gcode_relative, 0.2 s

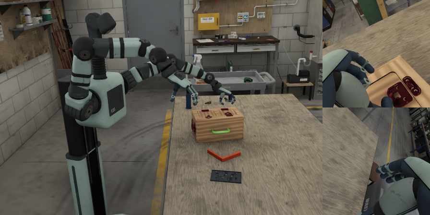R 531 -142 472, 0 0 -100, 100 0 0, 81, tips 13 -10 103, 18 89 104, 3 89 105, -11 90 102. L 566 571 207, 20 -39 -90, -90 -44 -1, 30, tips 13 -10 91, 13 -68 91, 5 -37 62, -9 -34 55. Base. Camera 930 -1290 892, -37 86 -34, 92 38 -5

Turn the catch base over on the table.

T1 G91 G1 X-0.1 Y-0.3 Z0.0
T2 G91 G1 X0.1 Y-0.5 Z0.2 A0.0 B0.0 C0.0 S30.0
M100 (base) -4.7 13.2 -0.4
